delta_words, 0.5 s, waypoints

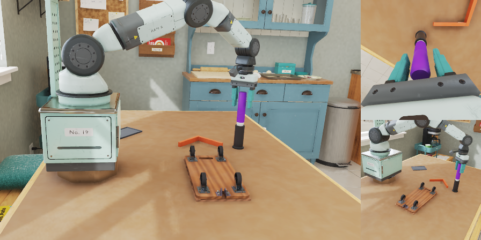R 259 267 1279, 0 100 -1, -87 0 50, 54. Camera 453, 1 26 97, 100 -4 0

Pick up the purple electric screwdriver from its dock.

R right 1 down 23 near 1 tipaway 0
